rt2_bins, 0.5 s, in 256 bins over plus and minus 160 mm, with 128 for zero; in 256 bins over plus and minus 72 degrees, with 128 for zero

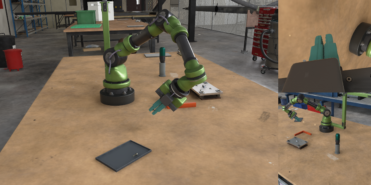R 114 -340 834, -51 50 -70, -60 38 70, 6. Camera -70 -1216 1199, 14 94 -32, 99 -15 -2

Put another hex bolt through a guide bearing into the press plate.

0 162 173 129 156 118 172 240
